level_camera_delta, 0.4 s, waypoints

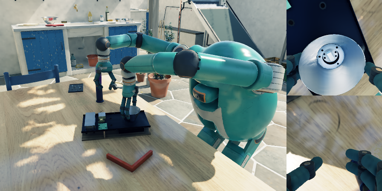R -203 458 1182, 0 100 0, -98 0 18, 36, tips 0 -27 146, 12 26 147, -12 26 147. L -56 494 975, 1 99 13, 33 -13 93, 89, tips 0 55 145, 12 -51 147, -12 -51 147. Base. Camera 590, 1 39 92, 100 -1 0

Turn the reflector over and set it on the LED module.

R500500501500500500499i500500500m500500500 L500502500500500500485t500495500i500504500m500504500 B500500500
